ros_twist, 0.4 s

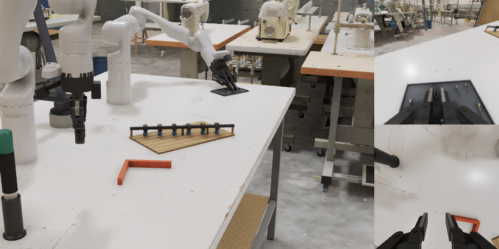R 348 -481 931, 0 -1 -100, -45 89 -1, 34. L 446 677 786, 66 -52 -54, -62 -78 0, 11. Camera 946 -1486 1326, -30 90 -31, 95 32 1

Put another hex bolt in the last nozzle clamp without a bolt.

right_twist: {linear: {x: 0.000, y: 0.000, z: 0.000}, angular: {x: 0.00, y: 0.00, z: 0.00}}
right_gripper: {position: 0.034}
left_twist: {linear: {x: -0.001, y: 0.000, z: 0.001}, angular: {x: -0.01, y: -0.01, z: 0.00}}
left_gripper: {position: 0.006}
